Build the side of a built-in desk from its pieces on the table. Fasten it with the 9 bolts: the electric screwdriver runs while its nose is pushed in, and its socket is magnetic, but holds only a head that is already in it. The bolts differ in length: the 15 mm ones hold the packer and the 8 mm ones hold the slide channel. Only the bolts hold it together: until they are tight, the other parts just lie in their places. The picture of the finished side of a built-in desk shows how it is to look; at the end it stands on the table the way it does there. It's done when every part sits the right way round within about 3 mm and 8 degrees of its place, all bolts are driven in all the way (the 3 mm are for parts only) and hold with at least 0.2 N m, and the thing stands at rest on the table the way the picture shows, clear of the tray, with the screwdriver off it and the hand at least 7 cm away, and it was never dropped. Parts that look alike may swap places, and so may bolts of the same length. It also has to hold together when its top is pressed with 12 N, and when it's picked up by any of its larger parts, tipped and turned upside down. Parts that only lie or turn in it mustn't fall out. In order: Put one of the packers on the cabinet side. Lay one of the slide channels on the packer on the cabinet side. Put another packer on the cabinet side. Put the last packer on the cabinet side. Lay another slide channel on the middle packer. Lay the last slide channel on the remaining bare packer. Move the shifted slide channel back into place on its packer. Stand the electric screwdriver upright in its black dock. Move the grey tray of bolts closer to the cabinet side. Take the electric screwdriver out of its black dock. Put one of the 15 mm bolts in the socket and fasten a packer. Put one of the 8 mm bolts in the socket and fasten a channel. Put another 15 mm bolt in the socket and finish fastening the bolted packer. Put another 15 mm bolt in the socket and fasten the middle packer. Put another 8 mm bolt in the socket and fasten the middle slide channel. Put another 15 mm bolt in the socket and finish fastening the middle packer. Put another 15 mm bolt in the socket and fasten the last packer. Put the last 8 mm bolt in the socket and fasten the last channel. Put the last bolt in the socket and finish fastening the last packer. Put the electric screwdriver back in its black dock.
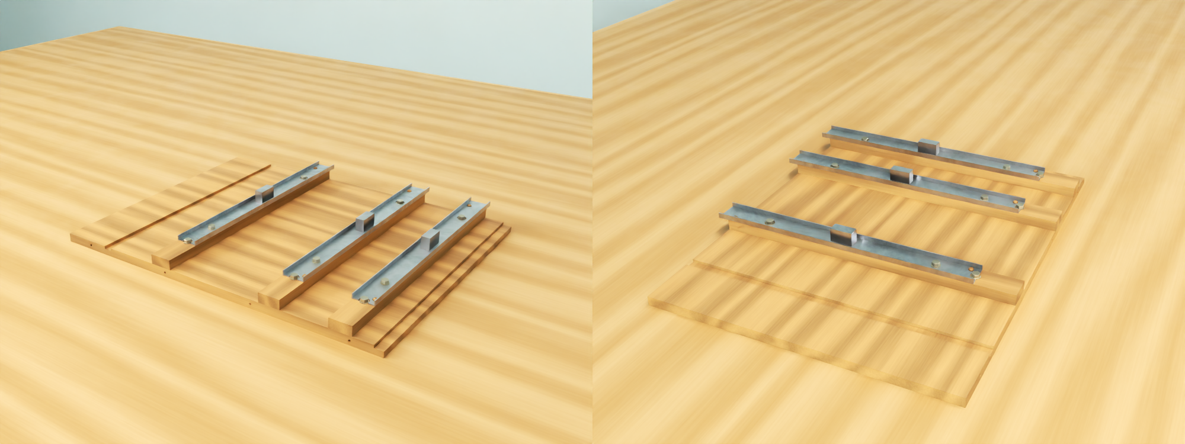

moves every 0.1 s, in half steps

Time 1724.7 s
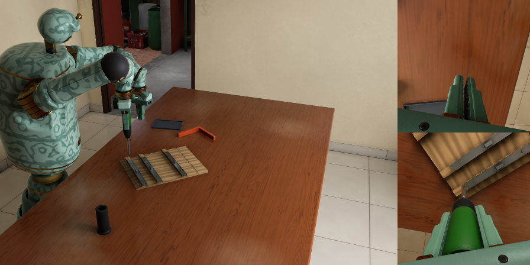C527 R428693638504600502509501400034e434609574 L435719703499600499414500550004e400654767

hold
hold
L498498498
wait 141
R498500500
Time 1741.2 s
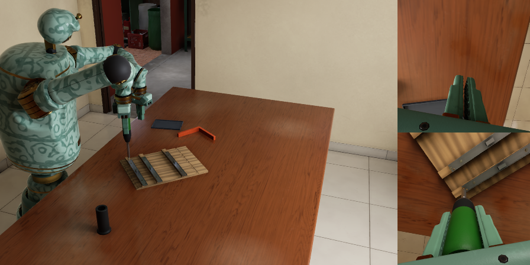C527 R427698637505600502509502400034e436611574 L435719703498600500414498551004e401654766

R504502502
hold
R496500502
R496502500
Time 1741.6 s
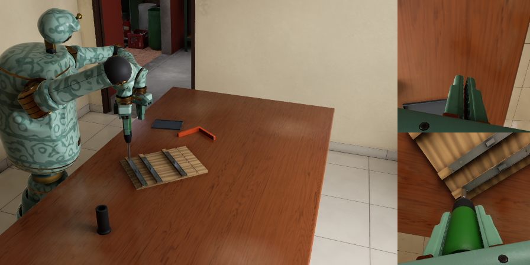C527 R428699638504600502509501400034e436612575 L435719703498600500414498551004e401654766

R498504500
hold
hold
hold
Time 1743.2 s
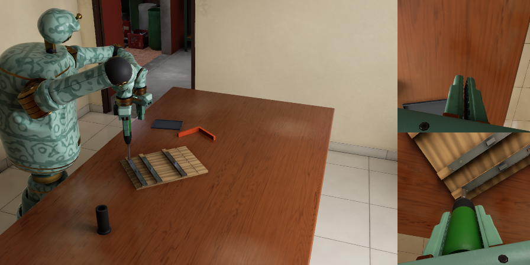C527 R428700638504600501509501400034e436613575 L435719703498600500414498551004e401654766

hold
hold
hold
hold
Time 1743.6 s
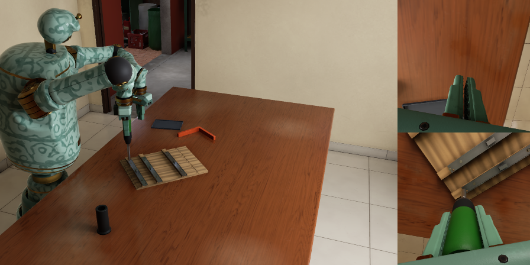C527 R428700638504600501509501400034e436613575 L435719703498600500414498551004e401654766

hold
hold
R498502500
R498502498
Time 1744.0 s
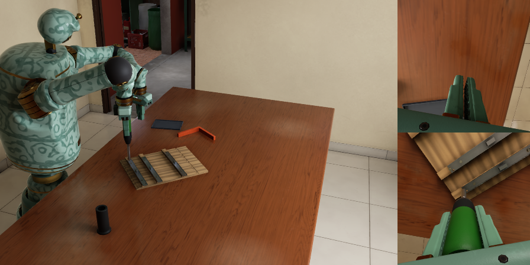C527 R428700638504600501509501400034e436613575 L435719703498600500414498551004e401654766

hold
hold
hold
hold
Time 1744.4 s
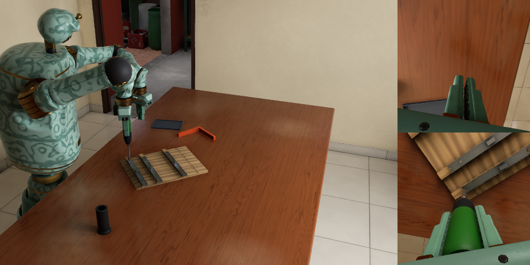C527 R427700638504600502509502400034e436613575 L435719703498600500414498551004e401654766

hold
hold
hold
hold
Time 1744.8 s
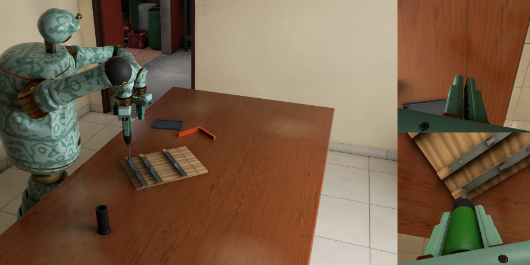C527 R427700638504600502509502400034e436613575 L435719703498600500414498551004e401654766

hold
hold
hold
hold
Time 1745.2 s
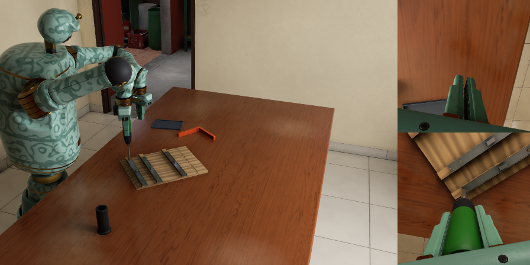C527 R427700638504600502509502400034e436613575 L435719703498600500414498551004e401654766

hold
hold
hold
hold
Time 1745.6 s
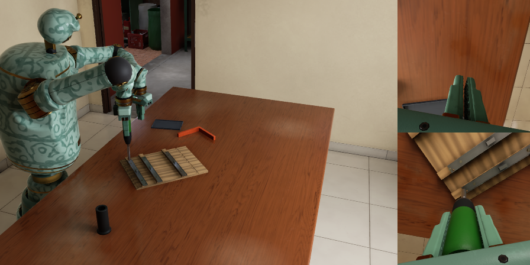C527 R427700638504600502509502400034e436613575 L435719703498600500414498551004e401654766

hold
hold
hold
hold
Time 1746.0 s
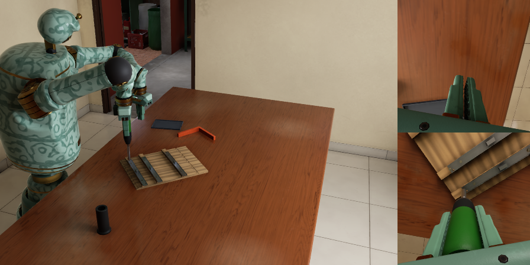C527 R427700638504600502509502400034e436613575 L435719703498600500414498551004e401654766

hold
hold
hold
hold
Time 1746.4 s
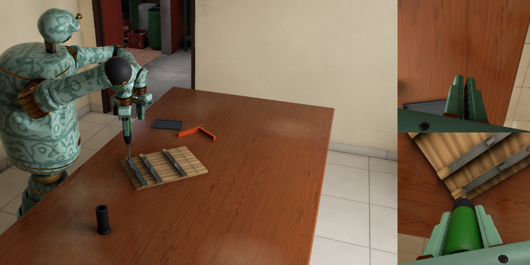C527 R427700638504600502509502400034e436613575 L435719703498600500414498551004e401654766

hold
hold
hold
hold
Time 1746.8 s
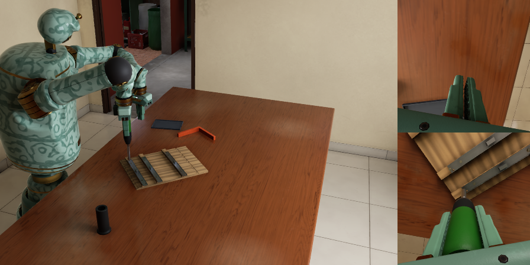C527 R427700638504600502509502400034e436613575 L435719703498600500414498551004e401654766

hold
hold
hold
hold
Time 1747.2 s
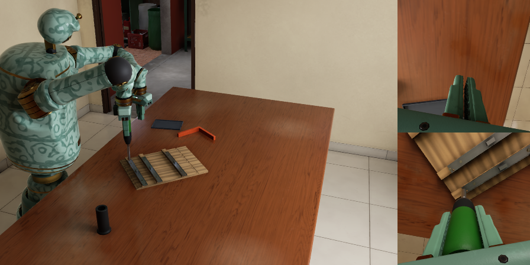C527 R427700638504600502509502400034e436613575 L435719703498600500414498551004e401654766

hold
hold
hold
hold
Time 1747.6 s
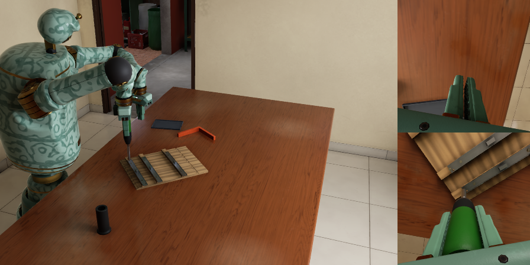C527 R427700638504600502509502400034e436613575 L435719703498600500414498551004e401654766

hold
hold
hold
hold
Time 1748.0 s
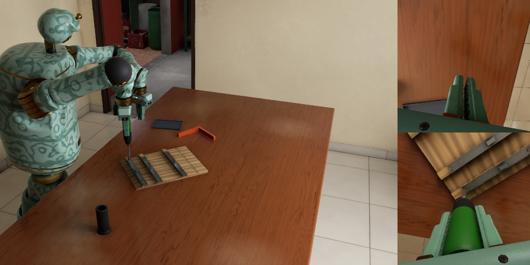C527 R427700638504600502509502400034e436613575 L435719703498600500414498551004e401654766

hold
hold
hold
hold
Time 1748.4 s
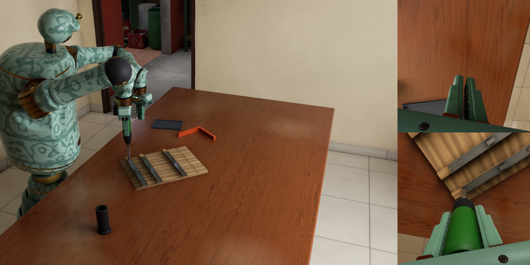C527 R427700638504600502509502400034e436613575 L435719703498600500414498551004e401654766

hold
hold
hold
hold
